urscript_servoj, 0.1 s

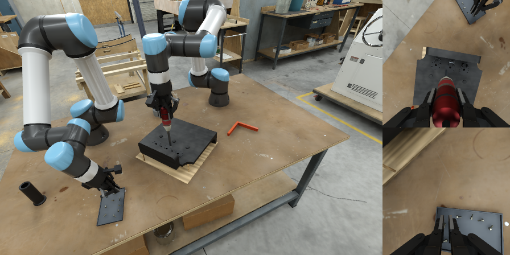R joints -17 11 123 124 74 80, 521 -350 60, -9 31 -95, 98 -13 -13, 8. L joints 40 15 83 99 90 -6, 433 -70 283, 0 -1 -100, -73 -69 0, 37. Camera 1076 -218 724, -72 29 -63, 41 91 -5
servoj([-0.2928, 0.2000, 2.1464, 2.1653, 1.2937, 1.4012]) # right
rq_move(231) # right
servoj([0.7005, 0.2576, 1.4468, 1.7212, 1.5703, -0.1118]) # left
rq_move(144) # left

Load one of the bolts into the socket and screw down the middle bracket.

servoj([-0.2355, 0.1773, 2.1832, 2.2657, 1.4298, 1.5329]) # right
rq_move(228) # right
servoj([0.7007, 0.2570, 1.4485, 1.7238, 1.5707, -0.1115]) # left
rq_move(174) # left
